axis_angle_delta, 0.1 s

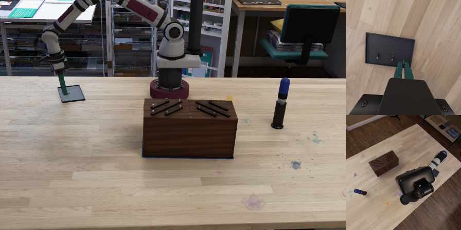R 57 -439 40, -3 14 -99, 95 32 1, 6. Camera 1669 -161 808, -87 9 -48, 8 100 4

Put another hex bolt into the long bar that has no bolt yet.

position: 3.3 1.1 1.7; rotation: 0.31 -0.40 0.86 7.5; gripper: 0.0
